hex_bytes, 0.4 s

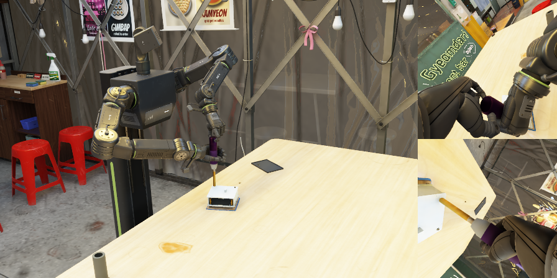R 28 661 1729, 94 32 -15, 12 12 99, 0, tips 12 39 101, 18 41 104, 3 36 101, -10 38 102, -23 40 91. L -5 578 1733, 0 100 0, -44 0 90, 16, tips 14 -18 92, 14 -56 92, 5 -37 53, -9 -36 47, -18 -35 43. Base. Camera 837, -1 31 95, 100 5 0

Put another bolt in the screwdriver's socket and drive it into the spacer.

7FB7FA7FF8097FF800FE78008008008008008008008008008008008008008008007FE805806800800800FC7800800800800800800800800800800800800800800800800800800
